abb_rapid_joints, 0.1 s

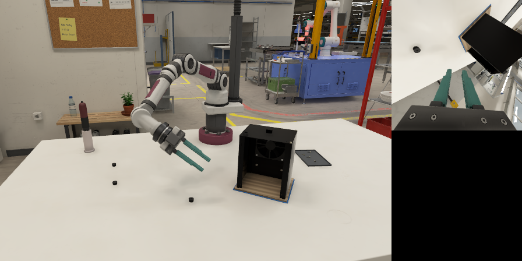R joints 43 64 64 28 96 -104, 487 -177 123, 42 73 -53, -31 67 67, 25. Camera 1206 -345 497, -92 19 -34, 20 98 -1
MoveAbsJ [42.9,63.5,63.5,28.2,95.9,-104.3], vmax, fine, tool0;
g_MoveTo 25.0;

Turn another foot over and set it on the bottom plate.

MoveAbsJ [43.0,64.4,63.1,28.8,91.0,-115.8], vmax, fine, tool0;
